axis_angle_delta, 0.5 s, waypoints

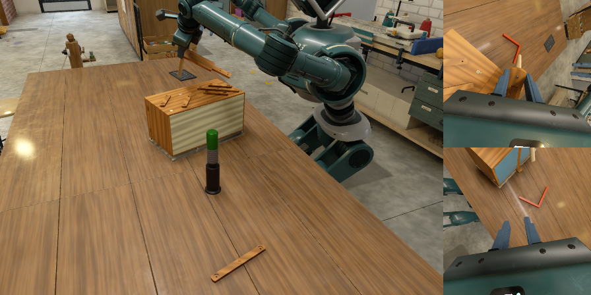R 414 -262 1061, 18 39 -90, 98 -7 17, 30. L 512 36 1068, 15 -62 -77, -47 -73 49, 31. Base. Camera 504 1141 1373, -9 -84 -53, -99 11 0

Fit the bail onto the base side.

right position: 0.0 0.0 0.0; rotation: 0.86 -0.51 0.01 0.2
left position: 2.7 -4.7 -2.3; rotation: 0.85 -0.42 -0.32 26.7; gripper: 0.1
base: 0.0 0.0 0.0
